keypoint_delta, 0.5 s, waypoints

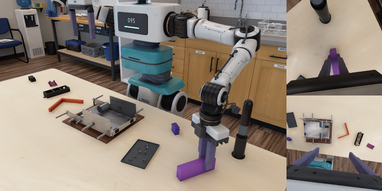R -292 204 1156, 1 100 1, -75 1 66, 128. L 205 544 625, 1 100 1, 40 0 -92, 24. Base. Camera 577, 0 42 91, 100 1 0

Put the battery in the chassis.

R492555407528467547600513438 L468457524465500511490499495 B500500500
